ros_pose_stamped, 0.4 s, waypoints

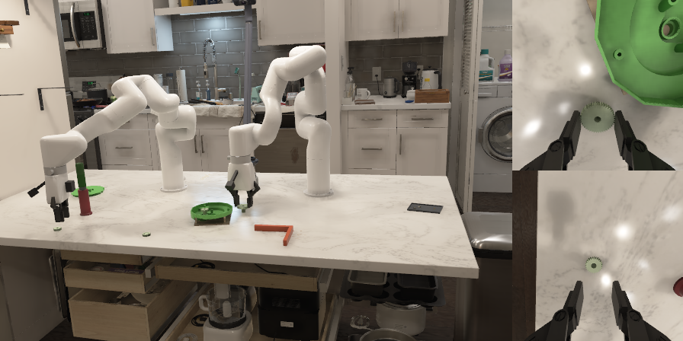R 602 -516 60, 1 0 -100, -97 -26 -1, 40. L 333 85 45, 2 1 -100, -17 -99 -1, 46. Camera 2055 645 603, -93 -27 -24, -27 96 -5
right_pose: {position: {x: 0.6019, y: -0.5158, z: 0.0603}, orientation: {x: -0.793, y: 0.610, z: -0.003, w: 0.001}}
right_gripper: {position: 0.0396}
left_pose: {position: {x: 0.3329, y: 0.0851, z: 0.0453}, orientation: {x: -0.996, y: 0.085, z: -0.007, w: 0.004}}
left_gripper: {position: 0.0459}

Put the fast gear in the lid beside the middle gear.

right_pose: {position: {x: 0.6016, y: -0.5156, z: 0.0603}, orientation: {x: -0.793, y: 0.610, z: -0.002, w: 0.003}}
left_pose: {position: {x: 0.3329, y: 0.0851, z: 0.0473}, orientation: {x: -0.996, y: 0.084, z: -0.003, w: 0.004}}
left_gripper: {position: 0.0361}
